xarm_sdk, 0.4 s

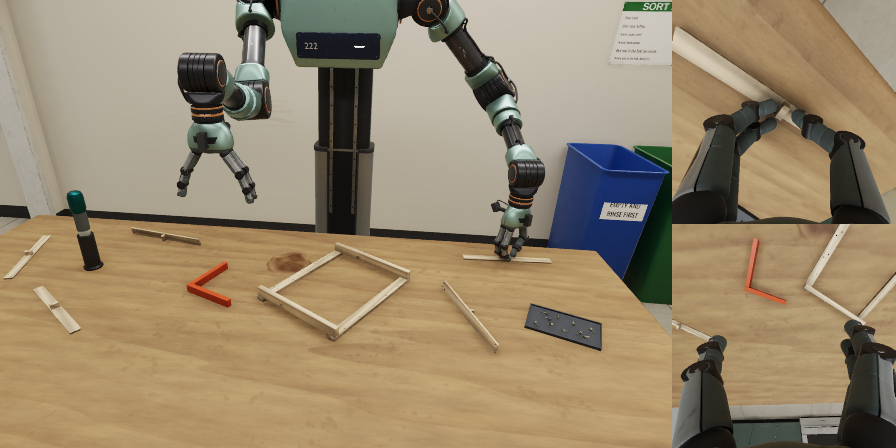R 590 -193 282, 0 -1 -100, 0 100 -1, 126, tips 0 -75 146, 12 74 147, -12 74 147. L 282 510 22, 0 0 -100, -58 81 0, 16, tips 0 17 145, 12 -16 146, -12 -16 146. Base. Camera 1381 151 605, -90 -11 -43, -12 99 1
right.set_servo_cartesian([589.9, -192.7, 282.0, -179.7, -0.1, 179.9])
right.set_gripper_position(850)
right.move_thumb(0.0, -74.9, 145.6)
right.move_index(11.5, 73.6, 146.7)
right.move_middle(-11.5, 73.6, 146.7)
left.set_servo_cartesian([281.6, 510.0, 21.6, 180.0, 0.1, -144.6])
left.set_gripper_position(105)
left.move_thumb(0.0, 17.1, 145.3)
left.move_index(11.5, -15.5, 146.1)
left.move_middle(-11.5, -15.5, 146.1)
base.move(0.0, 0.0, 0.0)

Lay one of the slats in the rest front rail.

right.set_servo_cartesian([589.7, -192.9, 282.0, -179.8, -0.1, 179.9])
left.set_servo_cartesian([281.8, 509.9, 20.1, 179.9, 0.1, -144.5])
left.set_gripper_position(52)
left.move_thumb(0.0, 13.7, 145.2)
left.move_index(11.5, -11.5, 146.1)
left.move_middle(-11.5, -11.5, 146.1)
